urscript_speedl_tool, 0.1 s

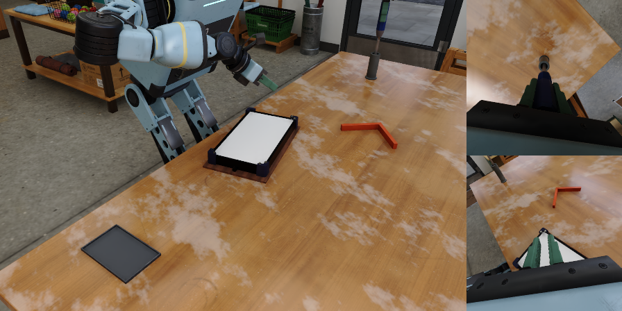R 108 468 1091, 70 64 31, 40 0 -91, 16. L 570 400 1577, 0 100 0, 24 0 97, 30. Base. Camera 645, 0 55 84, 100 0 0

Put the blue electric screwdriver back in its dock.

speedl(in_tool([0.000, 0.000, 0.000, 0.00, 0.00, 0.00]), a=5) # right
rq_move(219) # right
speedl(in_tool([-0.001, 0.002, 0.135, 0.00, 0.00, 0.00]), a=5) # left
rq_move(255) # left
set_base([0.000, 0.000, 0.00])
